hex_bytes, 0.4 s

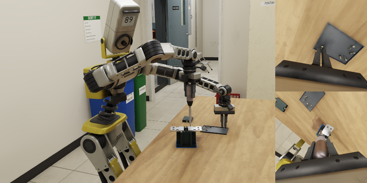R 249 407 1452, 0 100 0, 58 0 -81, 35. L 470 640 1597, 0 100 1, -99 0 12, 7. Base. Camera 667, -1 25 97, 100 6 0

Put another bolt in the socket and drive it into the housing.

7F6806822800800800CD983F80984480180081BECB800800800
